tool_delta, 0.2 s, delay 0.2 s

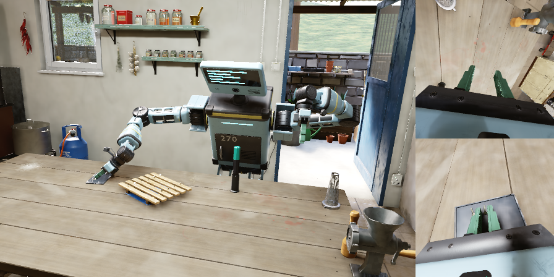R -580 672 1646, -77 64 6, 8 0 100, 14. L 422 363 1358, -10 91 -41, -22 -42 -88, 44. Base. Camera 691, 1 26 97, 100 -3 0

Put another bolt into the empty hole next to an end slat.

R500500500500500500486 L500500500 B500500500
